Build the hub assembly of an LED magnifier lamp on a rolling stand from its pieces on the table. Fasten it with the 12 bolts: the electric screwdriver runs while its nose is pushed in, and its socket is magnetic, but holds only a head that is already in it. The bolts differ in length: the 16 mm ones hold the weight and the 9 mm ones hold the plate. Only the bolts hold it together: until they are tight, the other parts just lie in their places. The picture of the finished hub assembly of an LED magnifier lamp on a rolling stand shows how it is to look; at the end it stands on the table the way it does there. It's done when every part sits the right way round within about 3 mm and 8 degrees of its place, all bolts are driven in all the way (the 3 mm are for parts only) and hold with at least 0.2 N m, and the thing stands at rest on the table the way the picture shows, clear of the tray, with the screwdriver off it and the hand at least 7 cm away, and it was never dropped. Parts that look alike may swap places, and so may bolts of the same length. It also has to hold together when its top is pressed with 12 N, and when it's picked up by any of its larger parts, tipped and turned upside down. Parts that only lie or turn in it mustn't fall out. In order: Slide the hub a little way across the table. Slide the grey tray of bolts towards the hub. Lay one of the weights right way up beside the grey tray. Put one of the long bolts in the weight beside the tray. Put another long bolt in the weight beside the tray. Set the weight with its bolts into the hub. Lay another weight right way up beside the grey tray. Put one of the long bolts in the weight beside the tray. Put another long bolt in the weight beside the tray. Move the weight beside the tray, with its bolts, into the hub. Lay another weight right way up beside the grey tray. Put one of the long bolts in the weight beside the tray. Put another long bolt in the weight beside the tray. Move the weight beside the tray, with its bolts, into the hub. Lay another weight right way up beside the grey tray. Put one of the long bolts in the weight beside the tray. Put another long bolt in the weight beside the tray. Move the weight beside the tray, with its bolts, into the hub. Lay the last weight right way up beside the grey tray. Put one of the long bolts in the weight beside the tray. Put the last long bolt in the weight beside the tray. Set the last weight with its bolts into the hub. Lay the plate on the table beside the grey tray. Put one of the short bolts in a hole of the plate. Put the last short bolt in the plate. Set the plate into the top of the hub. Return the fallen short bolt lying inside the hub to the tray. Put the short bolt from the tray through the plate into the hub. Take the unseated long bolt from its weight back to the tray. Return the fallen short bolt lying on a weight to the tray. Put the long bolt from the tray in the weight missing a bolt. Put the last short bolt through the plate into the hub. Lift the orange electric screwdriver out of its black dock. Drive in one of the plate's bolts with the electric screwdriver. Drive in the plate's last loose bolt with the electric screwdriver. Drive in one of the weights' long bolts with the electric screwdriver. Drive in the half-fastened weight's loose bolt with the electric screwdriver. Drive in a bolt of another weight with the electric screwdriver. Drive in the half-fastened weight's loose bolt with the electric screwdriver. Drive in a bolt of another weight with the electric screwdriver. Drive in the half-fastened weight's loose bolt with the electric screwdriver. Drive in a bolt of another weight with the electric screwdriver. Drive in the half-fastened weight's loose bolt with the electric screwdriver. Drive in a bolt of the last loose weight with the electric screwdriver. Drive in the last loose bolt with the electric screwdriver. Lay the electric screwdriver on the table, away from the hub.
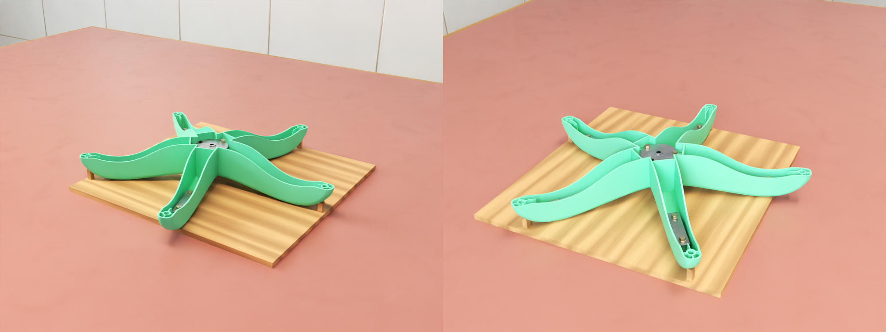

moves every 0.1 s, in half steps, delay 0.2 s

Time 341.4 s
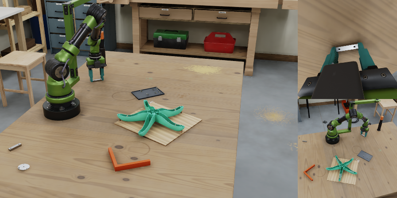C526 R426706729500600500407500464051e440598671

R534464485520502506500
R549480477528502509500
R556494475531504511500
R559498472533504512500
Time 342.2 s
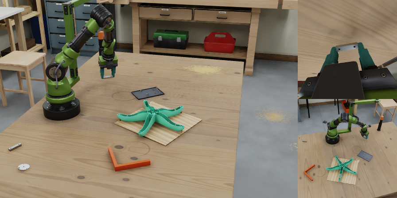C526 R445697721488592538405500468051e451597637

R559496472534504511500
R561496471532504509500
R562496472532504509500
R562496472534504511500
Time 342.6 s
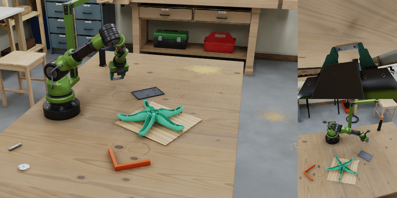C526 R458696715482578560404501471051e460614613

R561496471534502511500
R561496471533502508500
R558500471533504508500
R544514477524504507500
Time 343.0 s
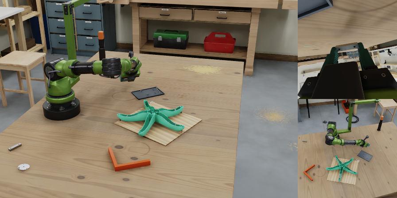C526 R472695709478559578404501473051e460642592

R525532488514502504500
R512536496
R504528498502500501500
R500516500
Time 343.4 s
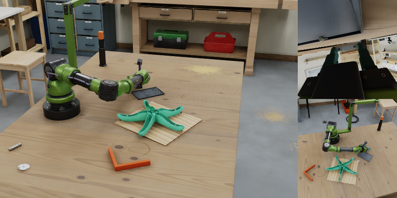C526 R479700705478547585403501475051e457659588

R500508500500500500514
R500502500500500500511
hold
hold
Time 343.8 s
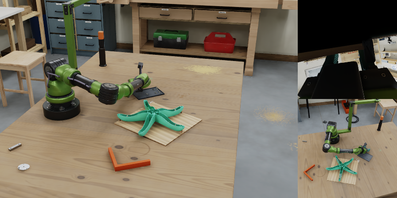C526 R479702705478547586403501474051e457661588

hold
hold
hold
hold
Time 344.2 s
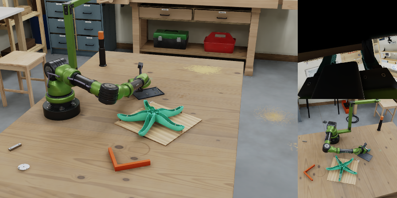C526 R479702705478547586403501474062e457660588

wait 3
Re491538499
hold
R500494500497500501508
R500480500492500497500
R499476502486500496500
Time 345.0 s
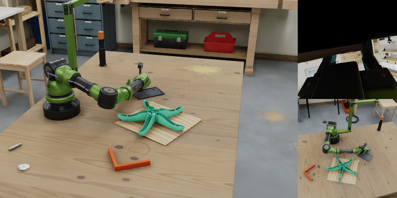C526 R479702705477547586403501474062e456665588

R498486503477500494500
R499496504471500493500
R501498503468500493500
R499496502467500492500
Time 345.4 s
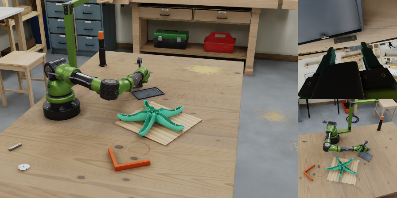C526 R479699706479559578403501474070e460649591

R499496502468500491500
R499498502468500491500
R500496500467500492500
R500496500467500492500
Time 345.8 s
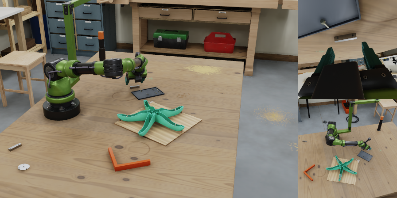C526 R479698706483575564403500474070e462634599

R500494500468500491500
R500494500470500492500
R500494500471500493500
R500496500473500494500
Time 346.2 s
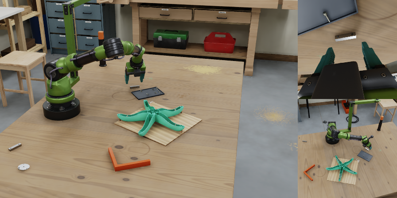C526 R479697706489590543403500474070e462618612

R500496500477500494500
R501496498483500496500
R500498500492500497500
hold
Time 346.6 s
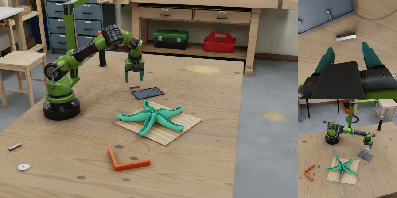C526 R479696706494597522403500474070e460609625

hold
hold
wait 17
R500502500497500501493
R499510497491500499500
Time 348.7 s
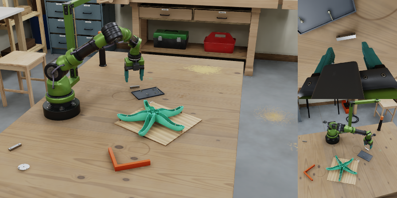C526 R479696706495598521403500474070e460609626

R501520496486500496500
R503530495486500496500
R502536497489500498500
R499532497
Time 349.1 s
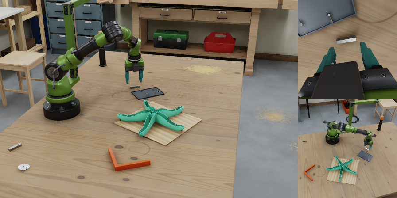C526 R479699705497599513403500474063e460608629

R500524500
R500512500
R500504500500500500481
R500500500
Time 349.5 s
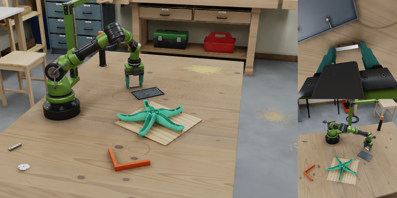C526 R479705705497599510403500474063e462611633

hold
hold
hold
hold
hold
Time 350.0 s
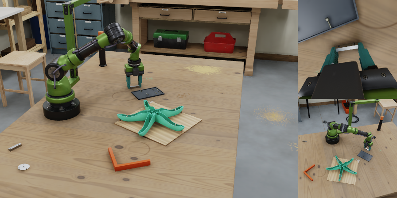C526 R479705705497599510403500474051e462611633

hold
R500500500501500498504
hold
R500500500500500500500
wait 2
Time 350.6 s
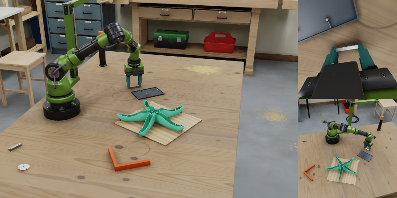C526 R479705705498599510403500474051e462611633

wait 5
Re488482514
hold
R500496500506500502500
R500492500514500504500
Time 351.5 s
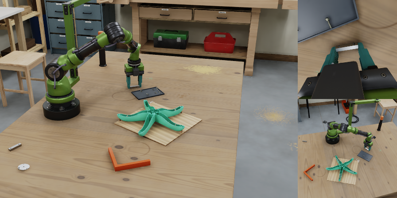C526 R479705705498599510403500474051e461609635

R500490500523500506500
R500492500529500507500
R500494500532500509500
R500494500535500509500
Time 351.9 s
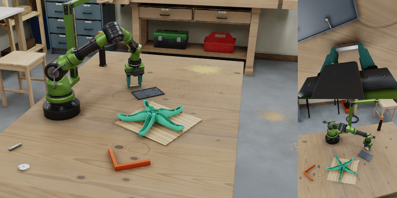C526 R479704705495598520403500474051e461610629

R500494500535500509500
R502494501535500509500
R500496500535500509500
R501498498533500508500
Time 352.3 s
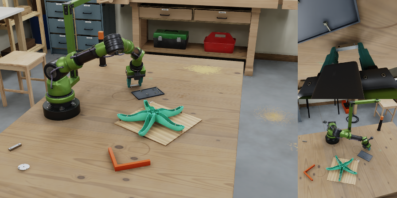C526 R479703705489589544403500474051e463619613

R501498498533500508500
R500498500534500511500
R500498500532500509500
R501500498529500507500
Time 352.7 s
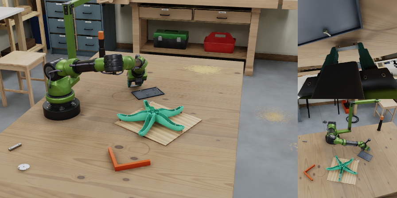C526 R479702705483574565403501474051e462635598

R501502498523500506500
R499504497517500504500
R498504499
R500502500503500502514
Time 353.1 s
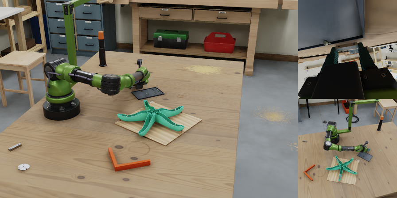C526 R479702705479557580403501474051e459653590

R500502500502500501511
hold
R500500500
hold
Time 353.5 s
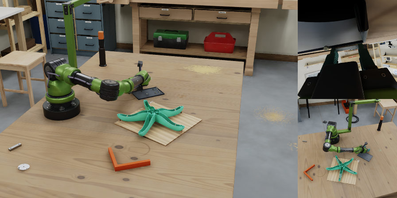C526 R479703705479553582403501474051e458657589

hold
hold
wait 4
Re497518498
R500500500500500500508
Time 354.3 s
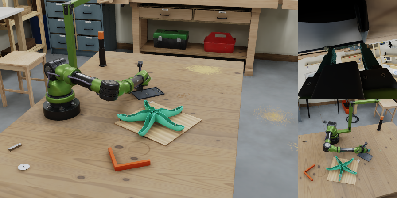C526 R479703705479553582403501474062e458657589

R500490500497500501500
R500474500494500498500
R499468502488500497500
R499472502482500495500
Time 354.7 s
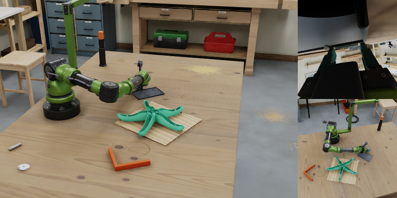C526 R479702705479553582403500474062e458658589

R499478502482500495500
R499484502483500496500
R500490500489500498500
hold
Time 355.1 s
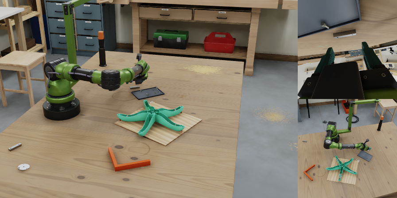C526 R479695705481564574403501474070e460642593

hold
hold
Re501506498
hold
hold
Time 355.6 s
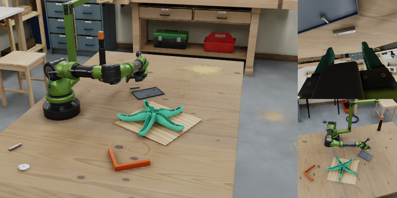C526 R479694705481567572403500474070e460641593

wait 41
R500498500500500500462
R500488500
R500476500
R500474500
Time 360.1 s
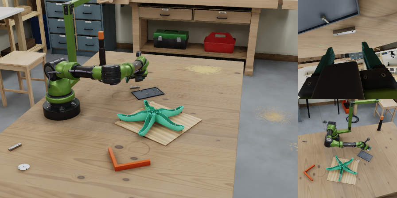C526 R479694705481567572403500474070e460641593

R500478500
R500488500
hold
hold
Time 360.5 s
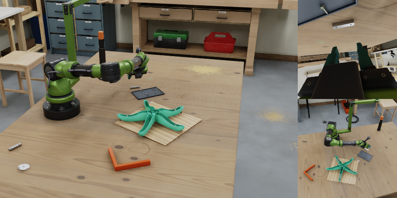C526 R479689705481567572403500474039e460638593

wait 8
R502500501499500497500
R505502503499500494500
R509506504498498492500
R514510507499498487500
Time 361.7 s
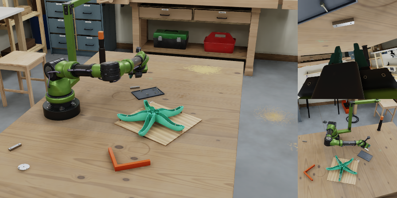C526 R479689705482567572403502474032e460637593

R521512509499496483500
R522512510498494477500
R527514513499494473500
R530514516499492468500e508486520
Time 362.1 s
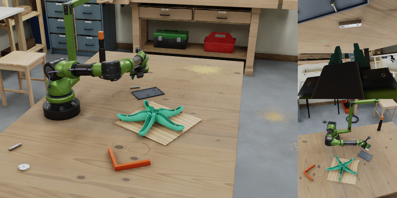C526 R483691707488569571405512472032e461637595

R534512518497490464500
R537510520498486460500
R539508524498484456500e510484528
R539504528499482451500e509476533
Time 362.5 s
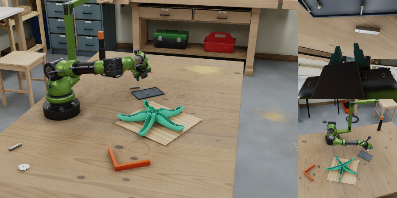C526 R490694711501572570413535465032e463635600

R537498532500478450500e508476534
R533494537500472447500
R528488541500468442500e508476539
R522482546500464440500
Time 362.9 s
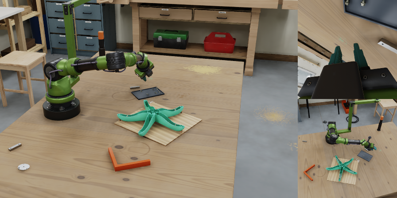C526 R497695716514570570434560454032e465631606

R514478550499460437500e504472544
R502476554500456435500e502468547
R489472555500450435500
R479472556500446435500
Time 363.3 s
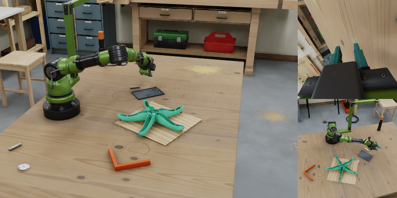C526 R503692726524561576482579442032e467626614

R468476555498442434500
R453480553497438436500e494472549
R442486548496434437500
R432496537495432439500
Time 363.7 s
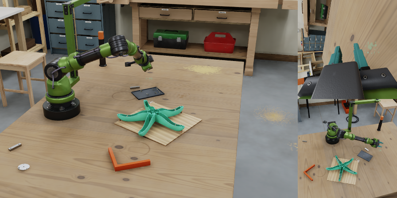C526 R497685741516549586553569451032e466618627

R430502525495430443500
R431510514491430448500
R435518500488432453500
R445524485485434458500e484478538
